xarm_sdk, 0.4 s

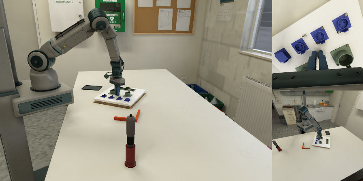R 505 -75 52, 0 0 -100, -10 99 0, 6. Base. Camera -253 -1186 569, 60 72 -34, 77 -64 2
arm.set_servo_cartesian([505.2, -74.6, 52.0, -179.9, -0.1, -174.0])
arm.set_gripper_position(48)
base.move(0.0, 0.0, 0.0)

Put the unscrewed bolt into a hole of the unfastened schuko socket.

arm.set_servo_cartesian([505.1, -74.3, 45.7, -179.9, -0.1, -173.4])
arm.set_gripper_position(50)
